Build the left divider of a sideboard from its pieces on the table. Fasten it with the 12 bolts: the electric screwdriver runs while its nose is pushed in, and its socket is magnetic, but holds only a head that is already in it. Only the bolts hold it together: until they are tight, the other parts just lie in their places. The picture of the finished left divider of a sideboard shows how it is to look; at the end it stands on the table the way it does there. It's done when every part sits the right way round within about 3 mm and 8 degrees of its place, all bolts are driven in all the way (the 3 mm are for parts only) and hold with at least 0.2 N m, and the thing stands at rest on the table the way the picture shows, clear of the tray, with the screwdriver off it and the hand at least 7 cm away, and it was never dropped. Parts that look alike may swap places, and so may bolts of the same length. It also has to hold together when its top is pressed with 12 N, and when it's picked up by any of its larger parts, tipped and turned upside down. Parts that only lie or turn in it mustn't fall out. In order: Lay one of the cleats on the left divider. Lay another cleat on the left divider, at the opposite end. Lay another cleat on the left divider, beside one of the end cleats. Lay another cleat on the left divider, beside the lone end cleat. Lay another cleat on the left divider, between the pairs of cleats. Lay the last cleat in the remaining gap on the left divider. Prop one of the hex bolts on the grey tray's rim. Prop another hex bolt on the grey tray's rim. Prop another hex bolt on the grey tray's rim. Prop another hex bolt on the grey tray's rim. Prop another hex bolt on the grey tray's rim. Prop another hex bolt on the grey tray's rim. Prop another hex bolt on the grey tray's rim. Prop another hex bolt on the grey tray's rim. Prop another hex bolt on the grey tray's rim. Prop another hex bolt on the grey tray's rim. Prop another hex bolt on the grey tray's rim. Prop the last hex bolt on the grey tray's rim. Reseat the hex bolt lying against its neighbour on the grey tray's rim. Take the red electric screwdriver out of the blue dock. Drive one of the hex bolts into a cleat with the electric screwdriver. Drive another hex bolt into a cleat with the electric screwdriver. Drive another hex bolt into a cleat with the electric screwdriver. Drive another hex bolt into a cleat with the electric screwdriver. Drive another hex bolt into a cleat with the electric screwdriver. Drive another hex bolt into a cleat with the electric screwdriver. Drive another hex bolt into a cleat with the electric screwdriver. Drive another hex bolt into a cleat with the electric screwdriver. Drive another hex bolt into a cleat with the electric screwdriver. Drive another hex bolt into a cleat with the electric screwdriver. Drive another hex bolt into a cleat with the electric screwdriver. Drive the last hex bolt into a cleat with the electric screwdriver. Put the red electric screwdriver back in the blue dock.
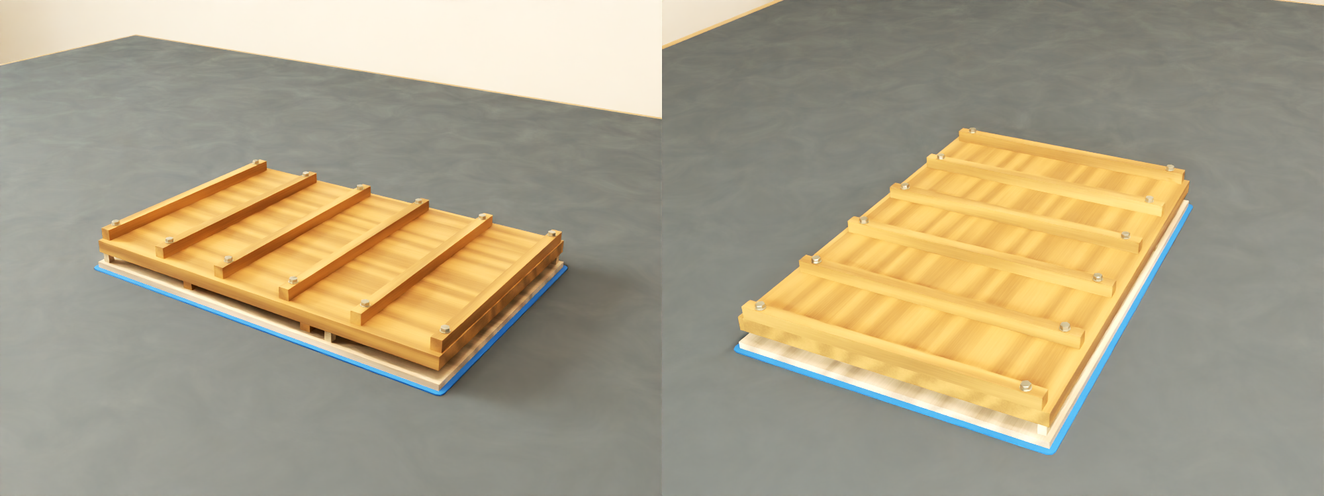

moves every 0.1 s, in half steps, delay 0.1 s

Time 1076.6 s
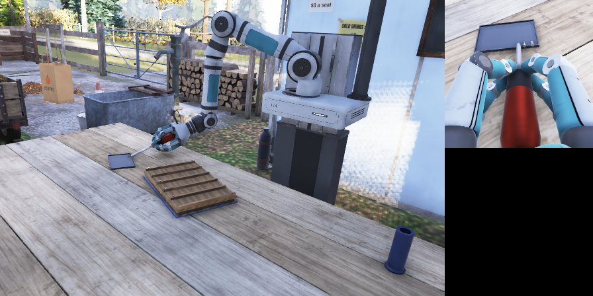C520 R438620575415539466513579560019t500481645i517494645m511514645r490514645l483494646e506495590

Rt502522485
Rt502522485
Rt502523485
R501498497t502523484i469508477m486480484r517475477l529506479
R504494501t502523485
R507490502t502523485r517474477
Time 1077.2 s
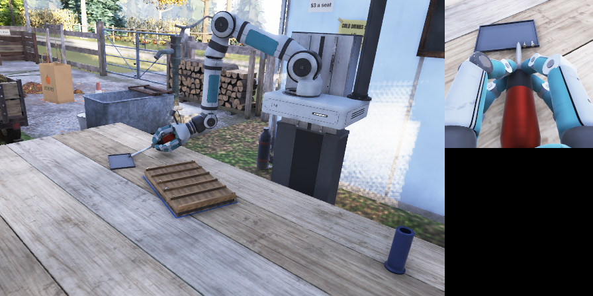C520 R438620575415539466513579559019t500481645i517494645m511514645r490514645l483494646e506495590

R510484503t502523485
R511476501t502523485
R509472501t502523484
R507470502t502523484
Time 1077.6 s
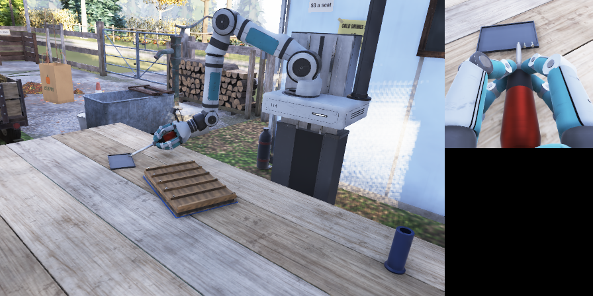C520 R439617575415540466513579560019t500481645i517494645m510514645r490514645l483494646e507492590

R507472502t502523484
R504482501t502523485
Rt502523485
Rt502523485
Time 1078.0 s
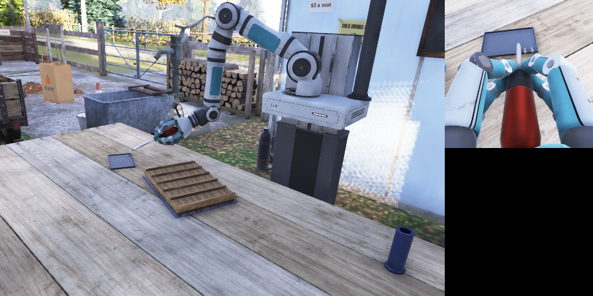C520 R440612576415540466513579560019t500481645i517494645m510514645r490514645l483494646e510487590

Rt502523485
Rt502523484
Rt502523484
Rt502523484
Rt502523485
Rt502523485
Rt502523485
Rt502523484
Rt502523484
Rt502523484
Rt502523485
Rt502523485
Rt502523485
Rt502523484
R502494499t502523484
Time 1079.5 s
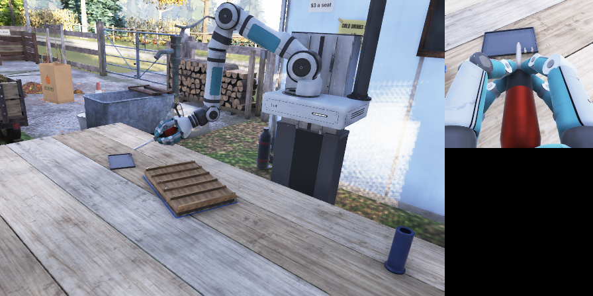C520 R440612576415540466513579560019t500481645i517494645m510514645r490514645l483494646e510487590

R505478496496496499500t502523484
R509456489488492496500t501523485
R514458474480484490500t501523485
R521474457475474481500t501523485
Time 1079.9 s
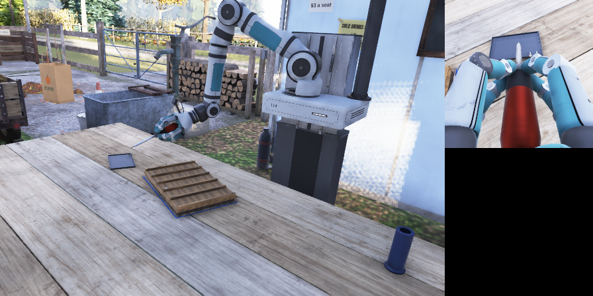C520 R441608575416539462513581557019t500481645i517494645m510514645r490514645l483494646e512483590

R522482448477468476500t501523485
R521484444481466475500t501523485
R515484440487466473500t501523485
R510480437492464471500t501523485
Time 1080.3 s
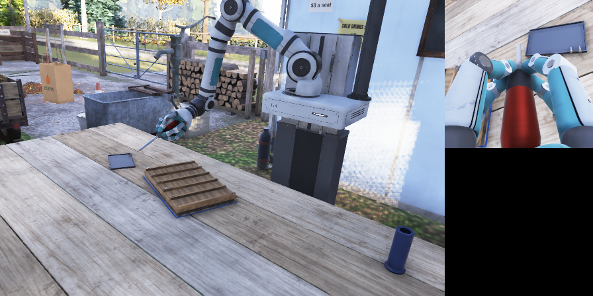C520 R445604563434543439516588545019t500481645i517494645m510514645r490514645l483494645e514479589

R508480432501460472500t501523485
R507480428508458474500t501523485
R506476420515458476500t501523485i469507477
R505470410522458478500t501523485l529506480
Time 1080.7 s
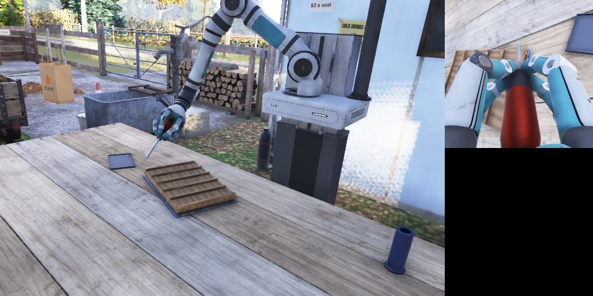C520 R448600548464554424520584550019t500481645i517494645m510514645r490514645l483494645e514476581

R505468403527458480500t501523485
R506468399528460484500t501523485
R510470399530464490500t501523485
R513472401534466495500t501523485
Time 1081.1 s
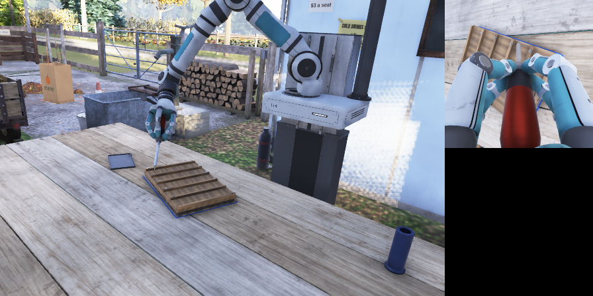C520 R450595527497571430513570570019t500481645i517494645m510514645r490514645l484494645e515471565

R519472401533468497500t501523485
R525472401532472500500t501523485
R533476400531474504500t501523485
R540482400530474507500t501523485
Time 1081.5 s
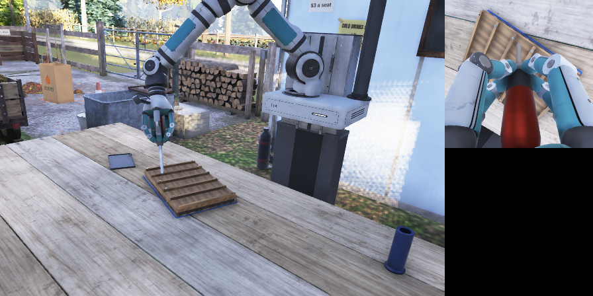C520 R454590506514586451496550587019t500481645i517494645m510514645r490513645l484494645e519467549

R543484403529474509500t501523485
R544486405529476511500t501523485
R546484406527478516500t501523485
R551486407525478517500t501523485
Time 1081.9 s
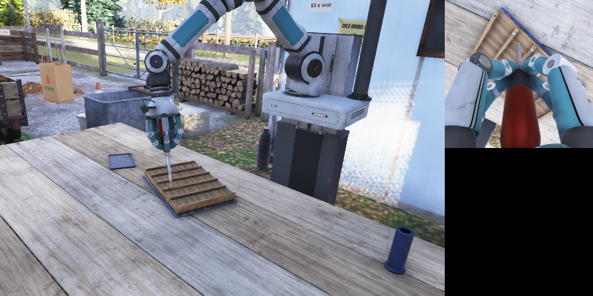C520 R464587482514597478473525593019t500481645i517494645m510514645r490513645l484494645e526464533

R554488412523480518500t501523485
R555490414519482519500t501523485
R544498432514484516500t501523485r516475478
R531510454510488509500t501523485
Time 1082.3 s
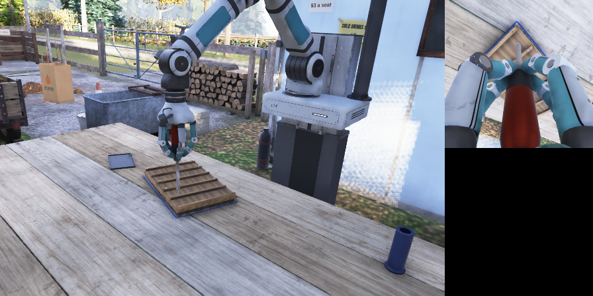C520 R474586465504600495459506591019t500481645i517494645m510514645r490513645l484494645e535463521

R517512475506494504500t501523485
R508506491t501523485
R504500499t501523485
R503500501500498500500t501523485
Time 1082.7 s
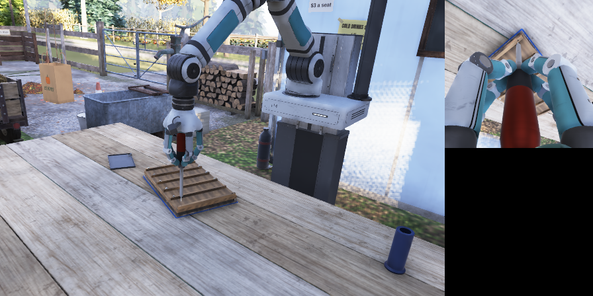C520 R478588458499600500454499589019t500481645i517494645m510514645r490513645l484494645e538465516

Rt501523485
Rt501523485
R501496502t501523485l529507480
Rt501523485
Rt501523485
Rt501523485
Rt501523485
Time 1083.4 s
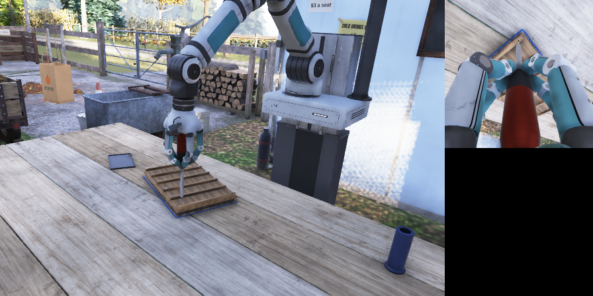C520 R478588458499600500453499588019t500481645i517494645m510514645r490513645l484494645e538465515

Rt501523485
Rt501523485
Rt501523485
Rt501523485
Rt501523485
Rt501523485
Rt501523485
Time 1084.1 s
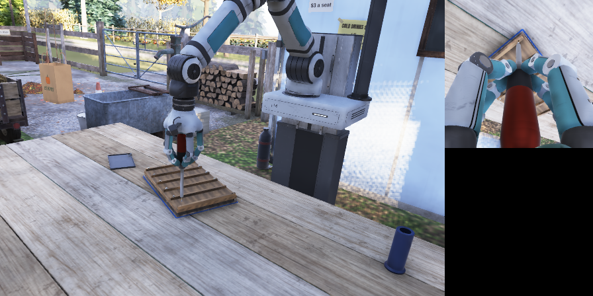C520 R478588458499600500453499588019t500481645i517494645m510514645r490513645l484494645e538465515

Rt501523485
R501498502t501523485
R501504502t501523485
R501510502t501523485
R499510503t501523485
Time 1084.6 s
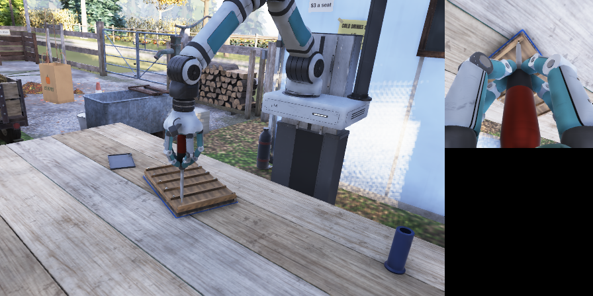C520 R478589458499600500453499588019t500481645i517494645m510514645r490513645l484494645e537465515

R499510503t501523485
R501510502t501523485
R501508502t501523485
Rt501523485
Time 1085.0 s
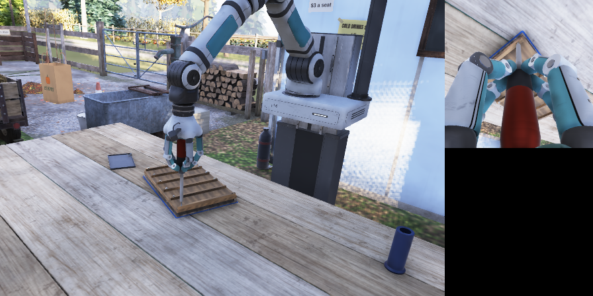C520 R478592457499600500453499588019t500481645i517494645m510514645r490513645l484494645e536467514

Rt501523485
Rt501523485
Rt501523485
R501498502t501523485
Rt501523485
R501502504t501523485
R501506504t501523485
